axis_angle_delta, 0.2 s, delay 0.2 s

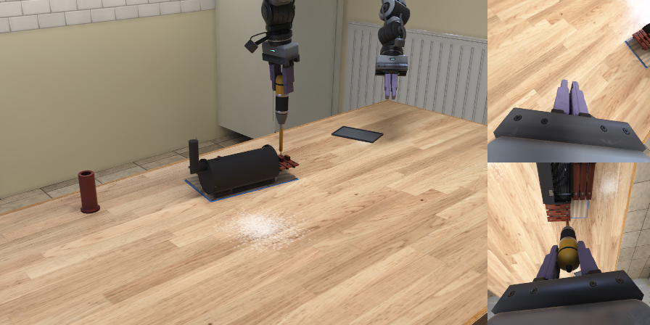R 332 -135 249, 0 11 -99, -100 0 0, 35. L 409 250 173, 42 -48 -77, -76 -65 -1, 8. Base. Camera 1435 -1183 647, -71 59 -38, 64 77 -1

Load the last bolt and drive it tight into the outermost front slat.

right position: 0.1 0.0 -0.4; gripper: 0.0
left position: 0.0 0.0 0.0; gripper: 0.9
base: 0.0 0.0 0.0
